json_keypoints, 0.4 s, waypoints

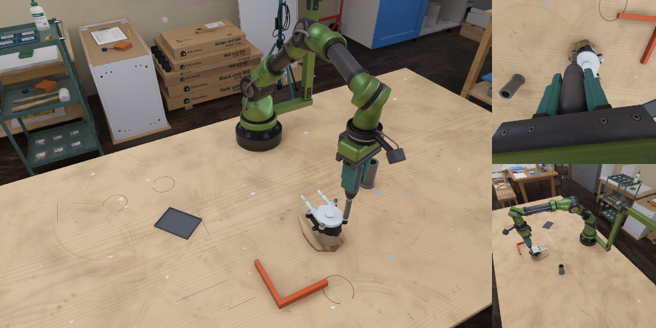R 516 -14 218, 0 0 -100, 26 -96 0, 32. Camera 960 -464 783, -70 30 -65, 42 90 -4
{"arm": {"points": [516.5, -14.4, 338.4, 509.4, 11.0, 218.5, 523.1, -39.1, 218.3]}}

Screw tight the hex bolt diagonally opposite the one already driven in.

{"arm": {"points": [512.4, -18.4, 354.8, 509.9, -8.5, 234.8, 515.3, -27.8, 234.8]}}
